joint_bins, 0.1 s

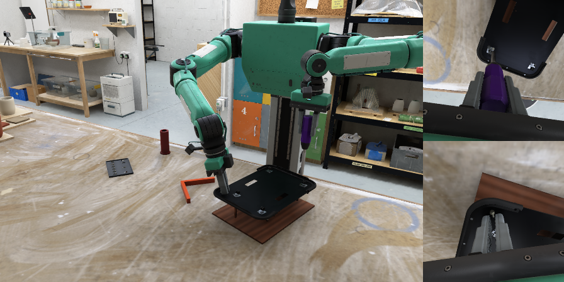R joints 80 3 -99 52 -79 67 123, 701 69 97, -6 25 -97, -97 -23 0, 7. L joints 105 54 -105 115 -83 84 55, 524 259 276, 0 0 -100, -6 -100 0, 29. Torso joints 665. Base. Camera 1539 510 650, -80 -47 -38, -51 86 1

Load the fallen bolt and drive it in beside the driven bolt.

128 128 128 128 128 128 128 20 128 128 128 128 128 128 128 43 128 128 128 128
